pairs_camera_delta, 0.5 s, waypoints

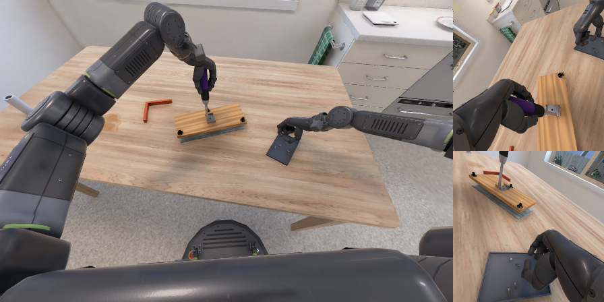R 239 -51 650, -28 63 72, -54 -73 43, 2, tips 17 35 106, 18 59 107, 6 43 74, -10 40 66, -22 39 60. L -79 -229 558, -10 57 82, -70 54 -47, 23, tips 16 -24 124, 23 -63 125, 6 -62 124, -10 -43 56, -22 -42 51. Base. Head -3 53. Camera 556, 0 -53 -85

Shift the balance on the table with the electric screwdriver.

R: position x=+0 y=+0 z=+0 rotation rx=+0.0 ry=+0.0 rz=+0.0 grip=-1 thumb thumb_x=+0 thumb_y=+0 thumb_z=+0 index index_x=+0 index_y=+0 index_z=+0 middle middle_x=+0 middle_y=+0 middle_z=+0 ring ring_x=+0 ring_y=+0 ring_z=-1 little little_x=+0 little_y=+0 little_z=+0 | L: position x=+0 y=-2 z=+1 rotation rx=+1.3 ry=+0.1 rz=-0.1 grip=-15 thumb thumb_x=+1 thumb_y=-26 thumb_z=-9 index index_x=-2 index_y=+10 index_z=-4 middle middle_x=+0 middle_y=+4 middle_z=-2 ring ring_x=+0 ring_y=+0 ring_z=-1 little little_x=+0 little_y=+0 little_z=+0 | base forward=+21 left=+24 turn_left=-2.5
